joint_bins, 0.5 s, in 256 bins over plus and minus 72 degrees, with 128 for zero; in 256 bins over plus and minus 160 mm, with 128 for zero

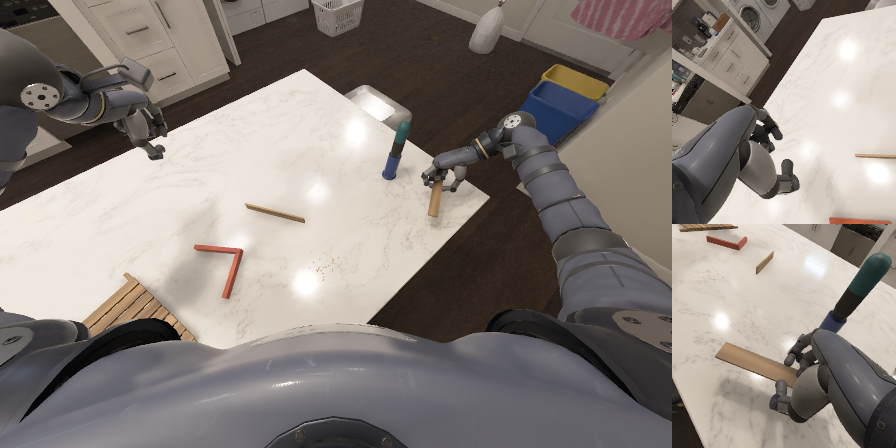R joints 39 44 -30 70 94 -93 -54, 502 -306 60, -35 13 -93, 35 94 0, 12, tips 18 28 106, 18 65 108, 6 45 63, -10 43 56, -22 42 51. L joints 45 67 -24 128 58 -98 53, 470 332 274, 0 0 -100, -98 -21 0, 18, tips 17 -24 106, 17 -70 108, 6 -44 74, -10 -40 66, -22 -39 59. Torso joints 665. Base. Camera 115 -2 597, 46 -1 -89, -2 -100 0

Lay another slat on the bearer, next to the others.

115 139 135 163 135 132 150 0 128 128 128 128 128 128 128 128 128 128 128 128 128 128 128 128 128 128 128 128 128 128 47 128 128 128 128 128 128 128 128 128 128 128 128 128 128 128 128 128 128 128
